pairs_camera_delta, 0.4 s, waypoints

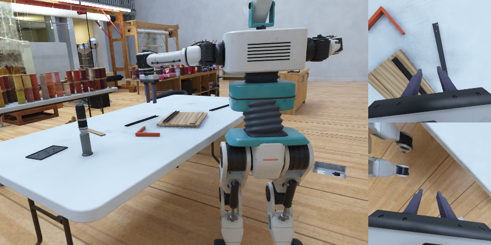R 518 -124 1499, 4 96 26, -2 -26 96, 46. L -207 -136 1579, 6 96 26, -75 -13 65, 49. Base. Camera 409, -5 -96 -26

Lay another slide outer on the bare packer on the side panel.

R: position x=+0 y=+0 z=+0 | L: position x=-79 y=+15 z=-8 rotation rx=+0.0 ry=-4.6 rz=-0.5 grip=-1 | base forward=+0 left=+0 turn_left=+0.0
